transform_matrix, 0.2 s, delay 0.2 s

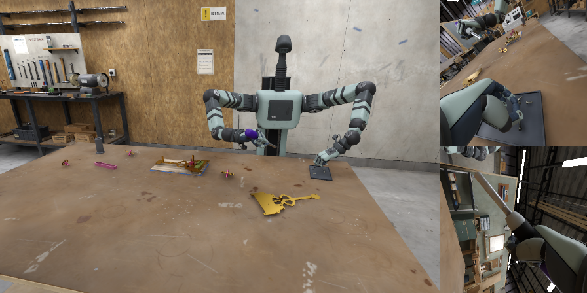R 640 -152 190, 80 43 -42, 2 68 73, 0, tips 29 54 86, 17 31 57, 4 30 57, -7 28 52. L 447 152 25, -28 -17 -94, -37 93 -6, 0, tips 14 -34 90, 16 -44 92, 6 -38 53, -9 -36 47. Base. Camera 1568 -277 526, -94 -6 -34, -6 100 0
right matrix: -0.597 0.023 0.802 0.640 0.599 0.678 0.427 -0.152 -0.534 0.735 -0.418 0.190; gripper: 0.000; thumb: 0.029 0.054 0.086; index: 0.017 0.031 0.057; middle: 0.004 0.030 0.057; ring: -0.007 0.028 0.052
left matrix: -0.886 -0.370 -0.280 0.447 -0.333 0.927 -0.172 0.152 0.323 -0.059 -0.945 0.025; gripper: 0.000; thumb: 0.014 -0.034 0.090; index: 0.016 -0.044 0.092; middle: 0.006 -0.038 0.053; ring: -0.009 -0.036 0.047
base: 0.000 0.000 0.000

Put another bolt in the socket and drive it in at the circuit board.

right matrix: -0.600 0.025 0.800 0.638 0.597 0.679 0.427 -0.131 -0.533 0.733 -0.422 0.183; thumb: 0.029 0.055 0.085; index: 0.017 0.038 0.048; middle: 0.005 0.038 0.049; ring: -0.008 0.038 0.044
left matrix: -0.779 -0.546 -0.307 0.452 -0.480 0.835 -0.269 0.147 0.404 -0.062 -0.913 0.029; thumb: 0.017 -0.045 0.083; index: 0.019 -0.032 0.083; middle: 0.006 -0.038 0.052; ring: -0.009 -0.036 0.048
